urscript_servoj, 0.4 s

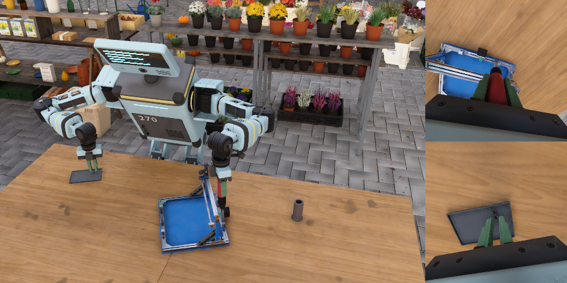R joints 98 63 -83 137 -107 89 -133, 348 -252 33, -2 -1 -100, -45 90 0, 14. L joints 131 64 -92 89 92 -97 -35, 538 444 190, 4 4 -100, 86 50 6, 31. Torso joints 354. Base. Camera 1747 778 1190, -81 -25 -53, -28 96 -2
servoj([1.7073, 1.1055, -1.4506, 2.3976, -1.8631, 1.5483, -2.3180]) # right
rq_move(223) # right
servoj([2.2941, 1.1226, -1.6073, 1.5611, 1.5998, -1.6843, -0.6053]) # left
rq_move(183) # left
set_torso([0.354])
set_base([0.000, 0.000, 0.0000])

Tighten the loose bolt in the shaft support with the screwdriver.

servoj([2.2846, 1.1268, -1.6076, 1.5700, 1.5959, -1.6751, -0.6000]) # left
rq_move(255) # left
